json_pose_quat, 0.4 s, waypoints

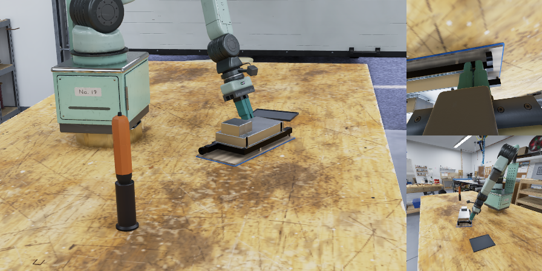R 409 75 49, 35 -19 -92, 47 88 0, 6. Camera 637 -1728 570, -19 94 -30, 98 19 -2
{"arm": {"position": [0.409, 0.075, 0.049], "rotation": [0.198, 0.237, 0.950, -0.051], "gripper": 0.006}}

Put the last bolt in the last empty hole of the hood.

{"arm": {"position": [0.409, 0.075, 0.043], "gripper": 0.004}}
